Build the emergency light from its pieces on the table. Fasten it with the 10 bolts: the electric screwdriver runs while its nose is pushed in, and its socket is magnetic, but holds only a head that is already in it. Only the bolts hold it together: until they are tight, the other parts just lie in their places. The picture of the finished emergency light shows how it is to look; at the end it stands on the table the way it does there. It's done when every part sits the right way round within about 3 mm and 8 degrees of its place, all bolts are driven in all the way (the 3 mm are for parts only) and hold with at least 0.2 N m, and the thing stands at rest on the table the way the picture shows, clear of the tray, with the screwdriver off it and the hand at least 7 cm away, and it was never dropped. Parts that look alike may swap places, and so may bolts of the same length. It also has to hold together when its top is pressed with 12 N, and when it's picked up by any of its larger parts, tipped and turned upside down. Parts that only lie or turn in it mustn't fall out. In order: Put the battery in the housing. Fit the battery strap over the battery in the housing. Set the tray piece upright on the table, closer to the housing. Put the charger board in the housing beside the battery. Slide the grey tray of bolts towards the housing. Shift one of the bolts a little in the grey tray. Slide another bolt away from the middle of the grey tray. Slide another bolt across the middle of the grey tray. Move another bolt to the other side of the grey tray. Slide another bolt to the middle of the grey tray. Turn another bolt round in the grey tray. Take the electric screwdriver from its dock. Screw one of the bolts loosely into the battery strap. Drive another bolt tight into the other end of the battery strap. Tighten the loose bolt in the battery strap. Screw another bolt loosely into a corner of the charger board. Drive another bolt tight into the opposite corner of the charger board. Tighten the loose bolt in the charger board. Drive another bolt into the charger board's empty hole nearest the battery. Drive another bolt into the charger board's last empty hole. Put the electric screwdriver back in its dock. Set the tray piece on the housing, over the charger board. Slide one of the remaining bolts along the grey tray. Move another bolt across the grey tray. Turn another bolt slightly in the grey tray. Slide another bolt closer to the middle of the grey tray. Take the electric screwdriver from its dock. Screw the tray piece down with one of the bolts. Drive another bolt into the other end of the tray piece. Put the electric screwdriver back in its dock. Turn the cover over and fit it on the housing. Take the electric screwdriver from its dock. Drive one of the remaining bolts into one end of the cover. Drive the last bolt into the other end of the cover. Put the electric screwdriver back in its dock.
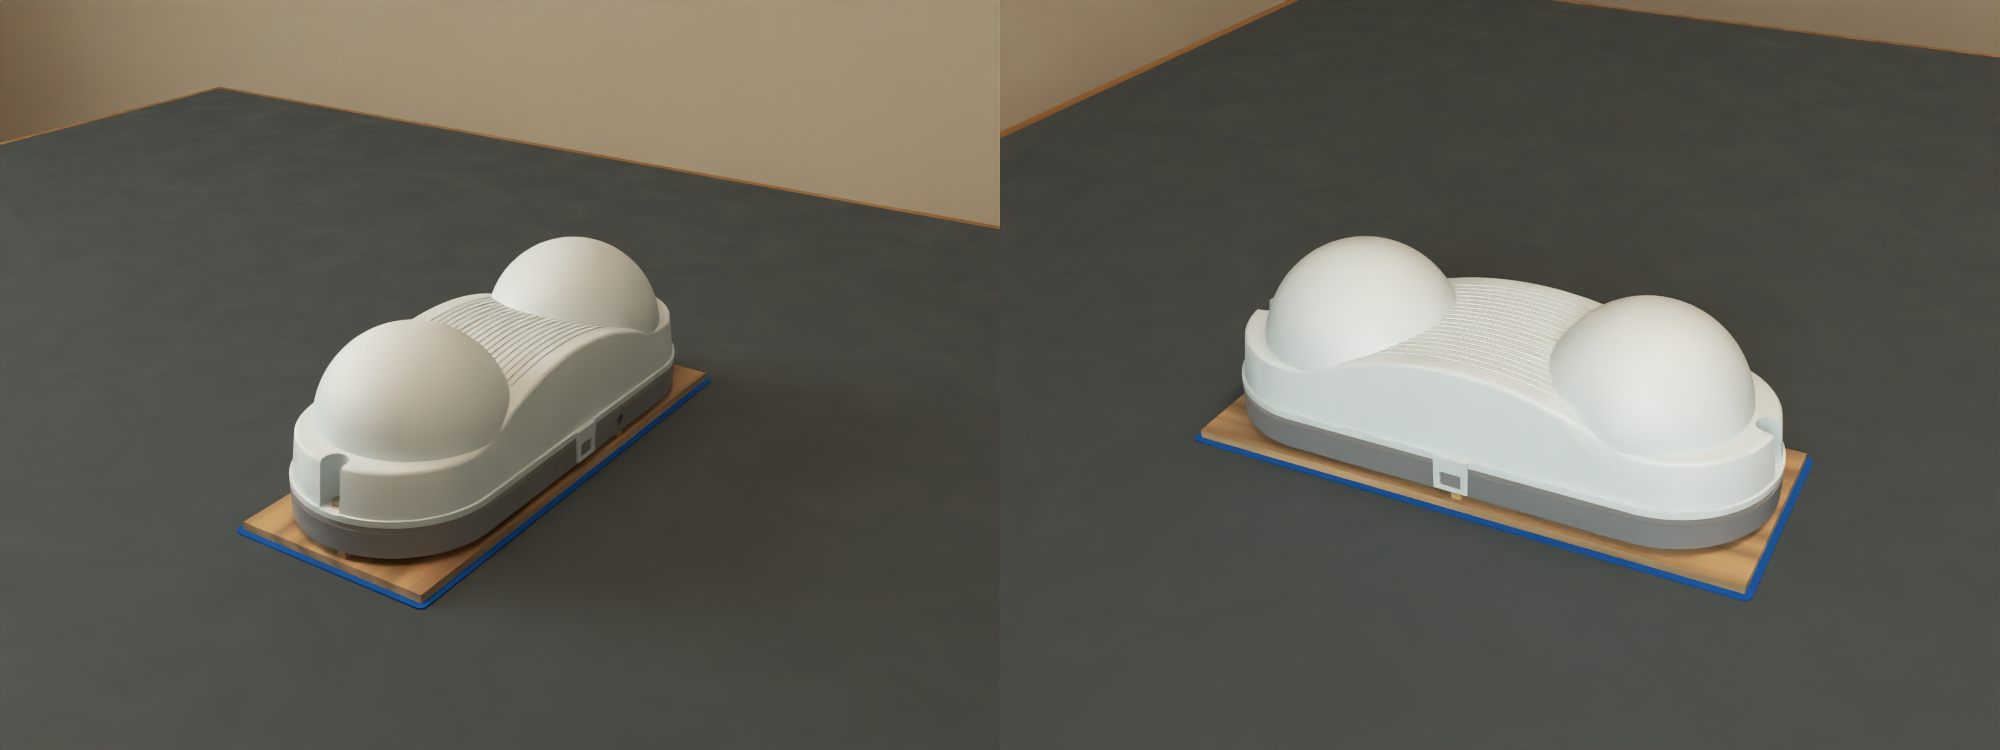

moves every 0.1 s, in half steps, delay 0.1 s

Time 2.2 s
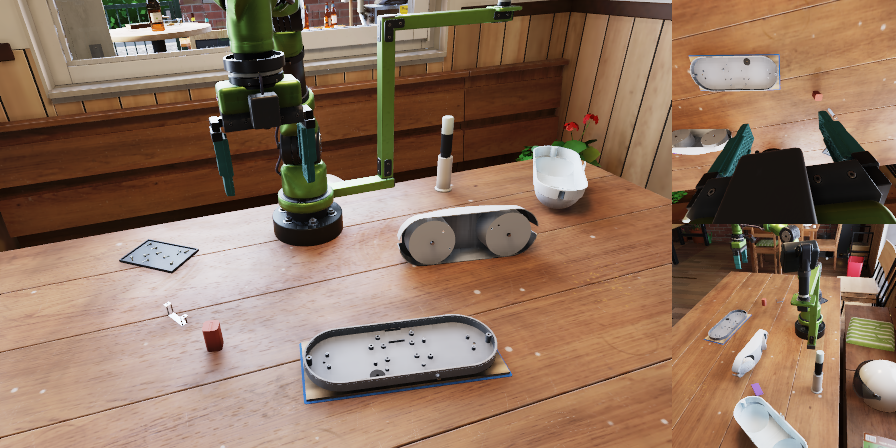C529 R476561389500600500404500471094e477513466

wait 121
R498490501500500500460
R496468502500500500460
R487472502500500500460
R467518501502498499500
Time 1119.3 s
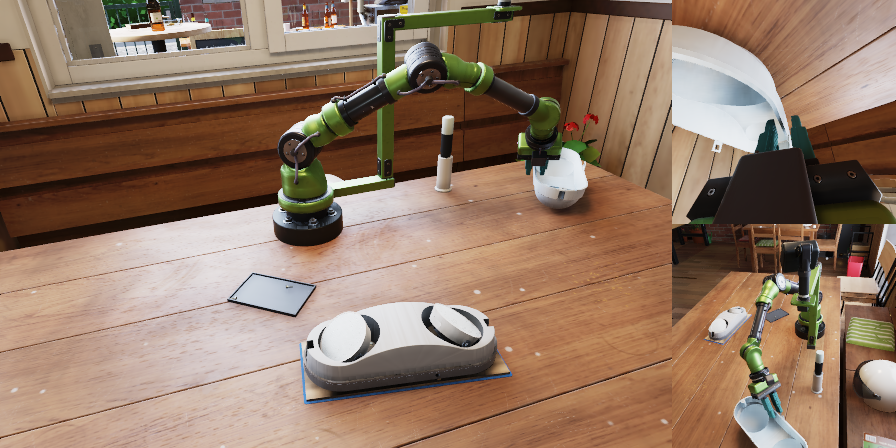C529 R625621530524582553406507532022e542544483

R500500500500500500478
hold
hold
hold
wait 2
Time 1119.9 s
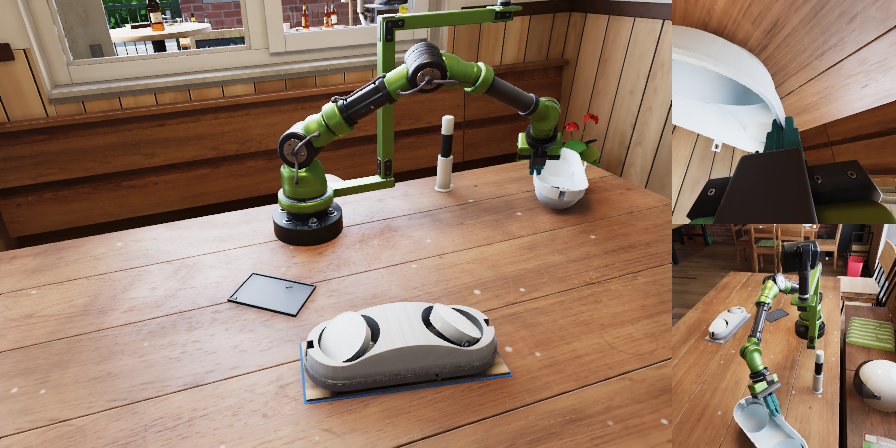C529 R625621530524582553406507532005e542544483

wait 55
R502494499e498500492
R502486499
R500476500e495496489
R500470500
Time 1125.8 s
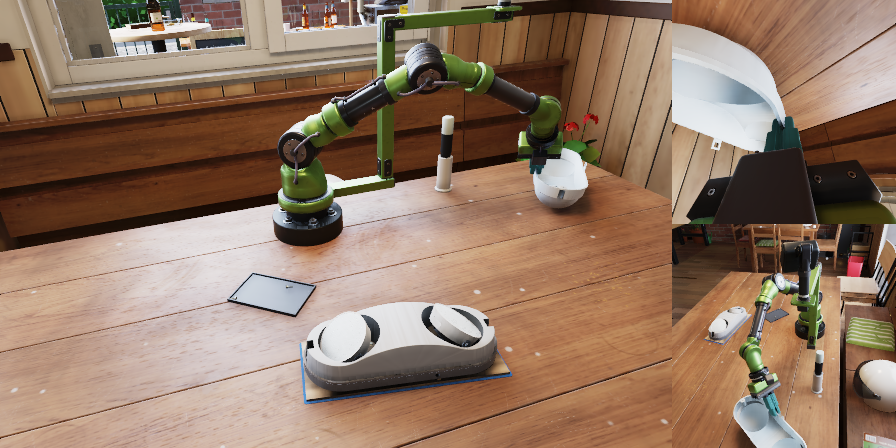C529 R626620530524582553406506533005e542544482

R501462497
R496452497
R479450479
R458452461
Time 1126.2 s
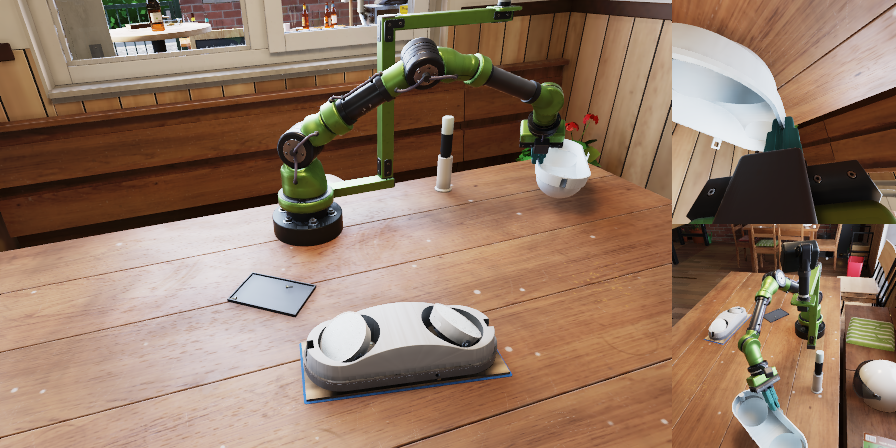C529 R625612530524582553406507533005e539541482

R441464444502498499500
R429478437
R423490431500494500500
R424496428500492500500
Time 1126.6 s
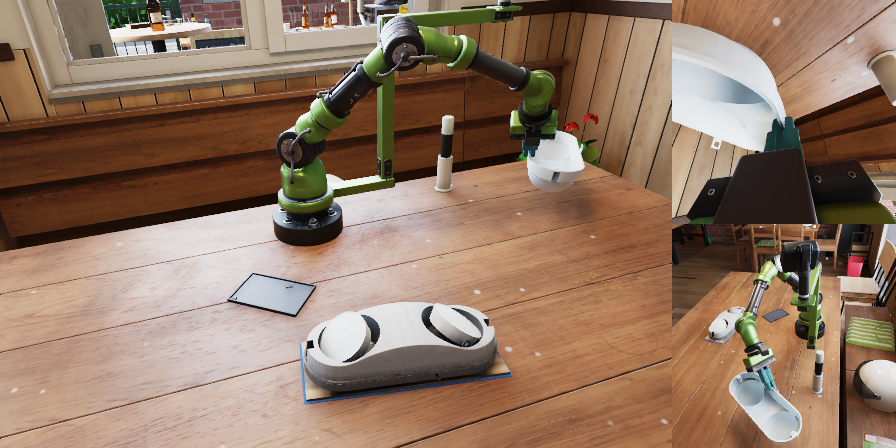C529 R613604518524581553406507532005e527530475

R426498427502492499500
R426498427501490497500
R424498428499488498500
R424498428500488500500
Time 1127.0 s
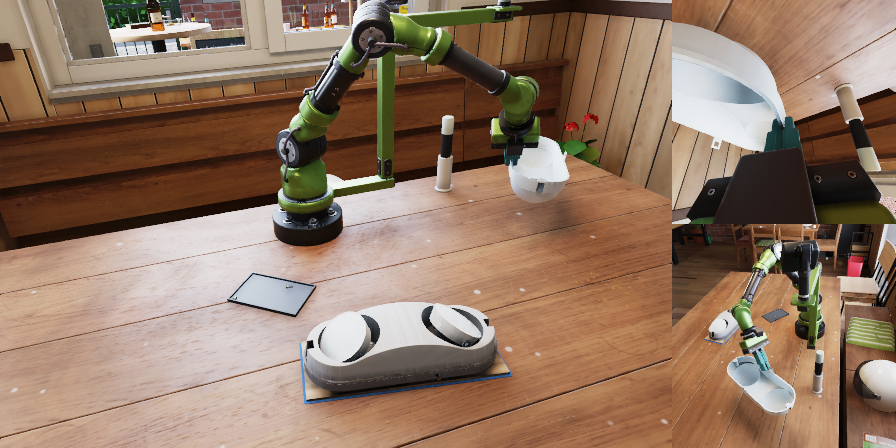C529 R599603505522581555404508527005e514523467

R426500427502490499500
R428500426501490497500
R426498427501488497500
R426498427502488499500
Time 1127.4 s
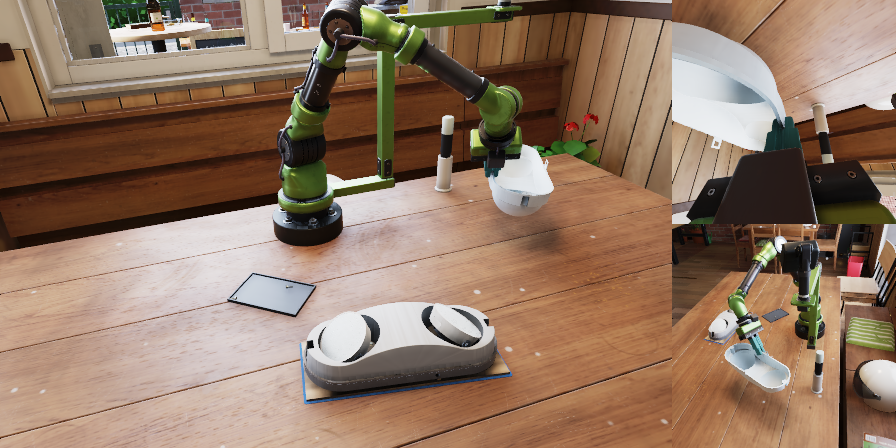C529 R580603487518580557402509519005e502519463

R426498427502490499500
R426498427501490497500
R426500427501488497500
R425502426502488499500
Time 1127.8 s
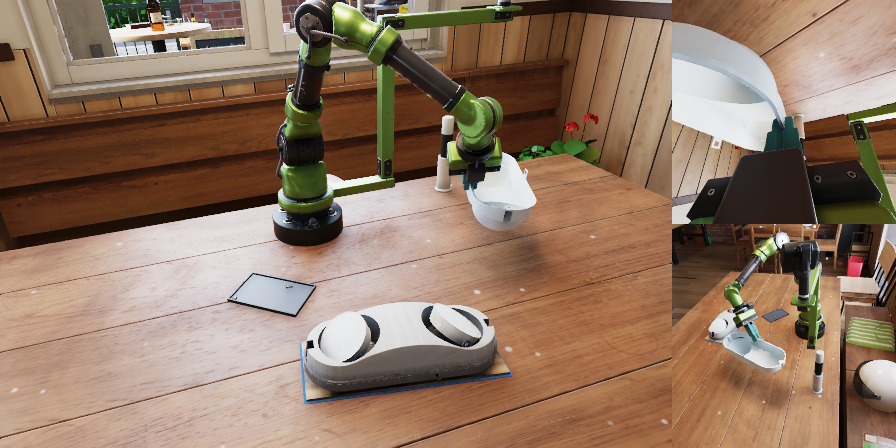C529 R564602471515580559401511511005e493517461

R422502427502490499500
R420502433501490497500
R419502435499488498500e463504485
R415502437501488497500
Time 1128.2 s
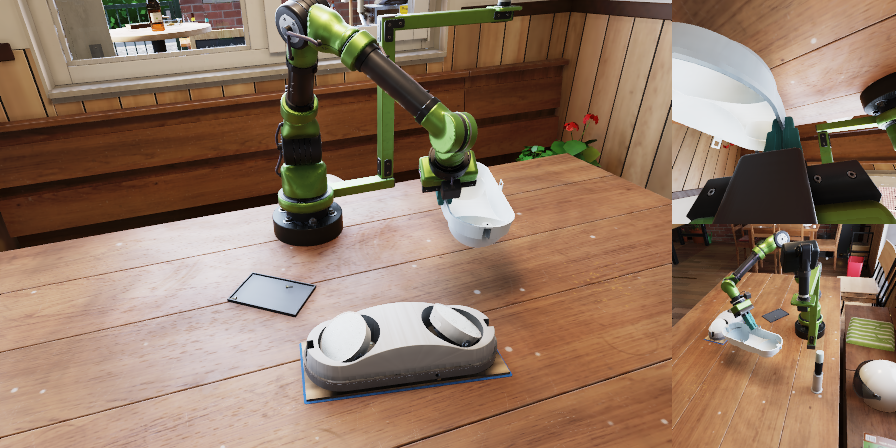C529 R547602455511579560401512503005e485518459

R413500441501488497500
R410500444501490497500
R408500450502490499500
R407500457502488499500
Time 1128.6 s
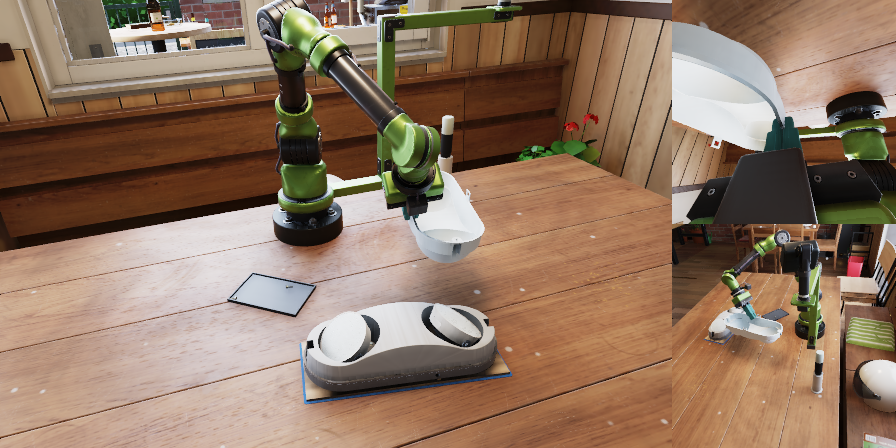C529 R528602442508579561401514494005e478518457

R404502460501488497500
R404502463501490497500
R403502466501490497500
R403500466501488497500
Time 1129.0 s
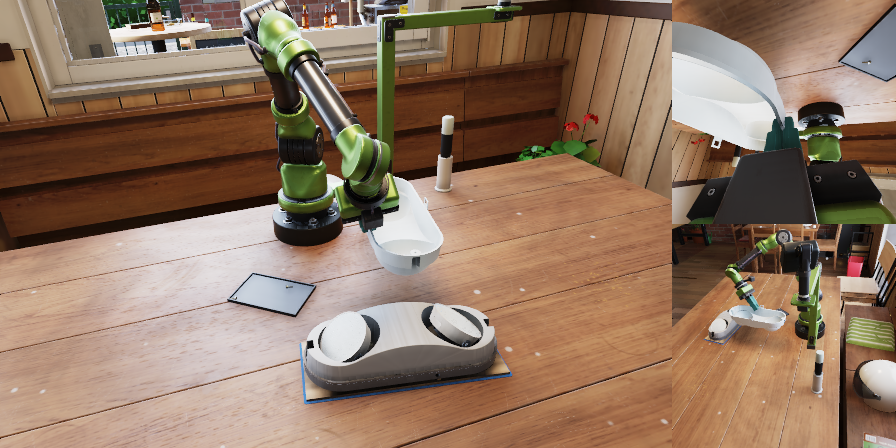C529 R510603434504579562402516487005e471519456

R404500465501488497500e465510493
R406500464499490498500
R405502467499490498500
R404502468502490499500
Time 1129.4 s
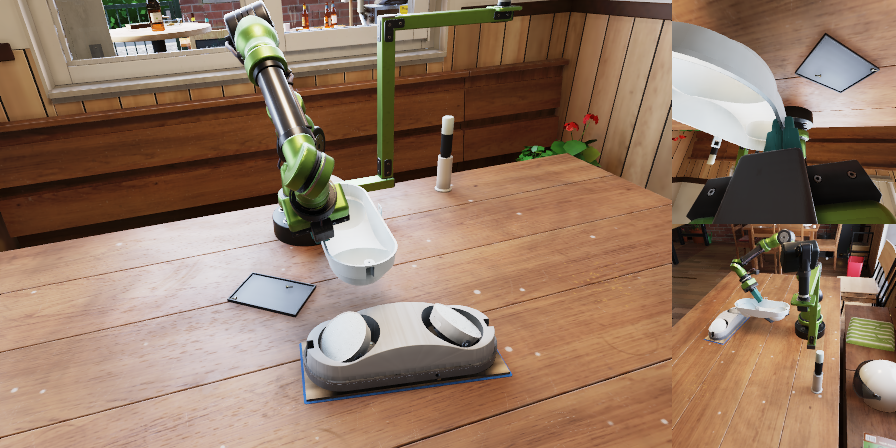C529 R486603425500579562404517478005e464521455

R404500468502490499500
R404502469501488497500
R402504473501488497500
R403504476501490497500e468520489
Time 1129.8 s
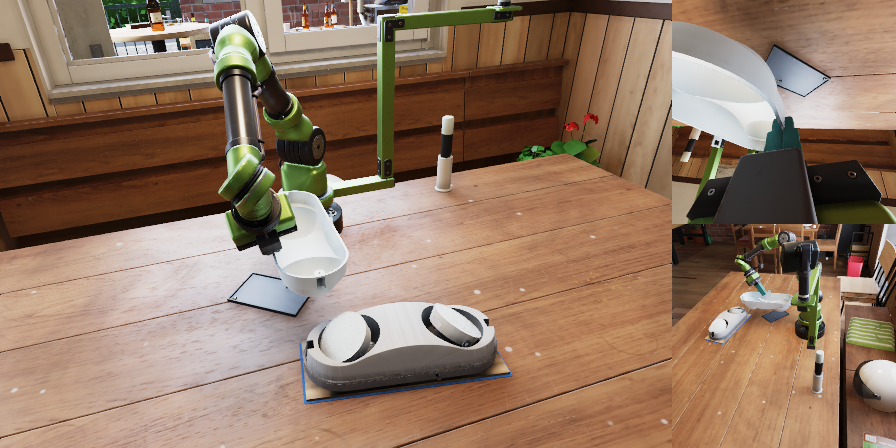C529 R465603418496579562406519470005e458524452

R403504476499490498500
R403504479499490498500
R403504484501490497500
R402504486501490497500
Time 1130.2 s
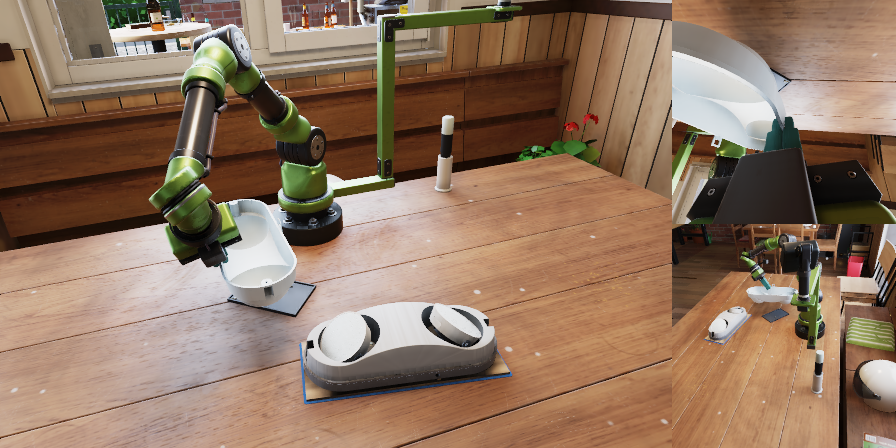C529 R443604413493579561409521463005e452529450

R402504486499488498500
R401504489499490498500e468528489
R401506489499492498500
R403506488499492498500
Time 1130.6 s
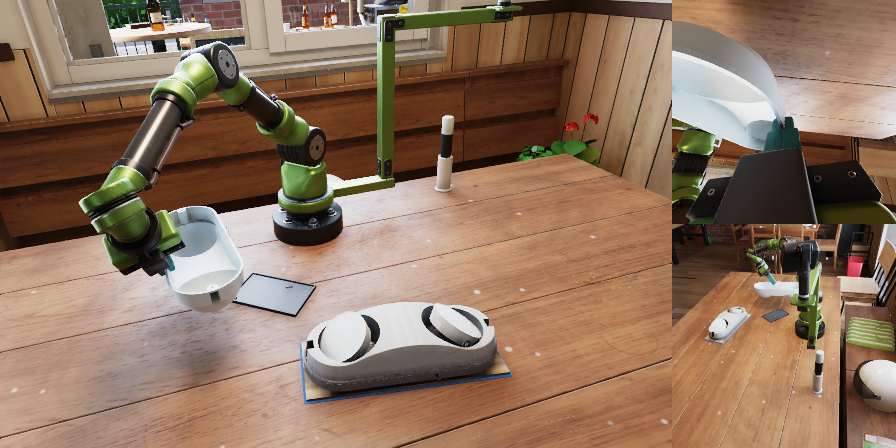C529 R421605410490579560413522456005e446535447

R403510490500494500500
R409516492
R419524493500498500500
R432530494
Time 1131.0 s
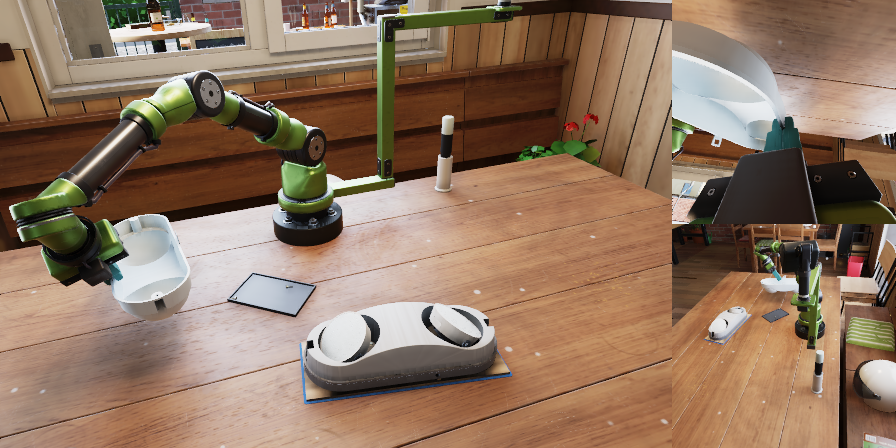C529 R402607408488579560415523453005e439545442

R451538495
R472544498
R488542499
R496534497
